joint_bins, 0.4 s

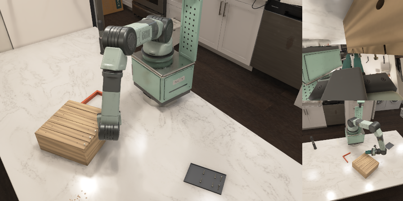R joints -28 69 6 85 -31 94 -10, 352 74 122, -45 -81 -38, 88 -48 -2, 12. Camera 762 914 913, -48 -62 -62, -79 61 0

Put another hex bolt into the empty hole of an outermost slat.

127 125 129 130 128 128 127 33
